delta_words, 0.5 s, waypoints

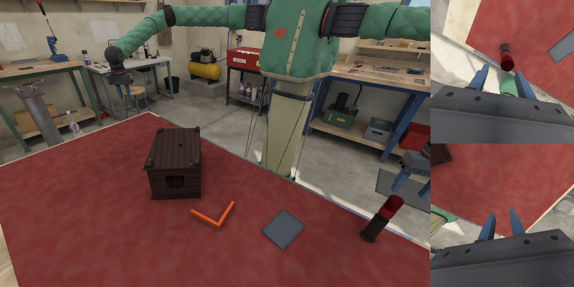R -490 392 1027, 0 100 0, -100 0 -8, 30. L 574 430 395, -1 100 0, -94 -1 35, 56. Base. Camera 1434, 1 56 83, 100 -1 0

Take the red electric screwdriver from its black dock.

R right 0 tipaway 0 L left 7 down 28 away 1 B500500500
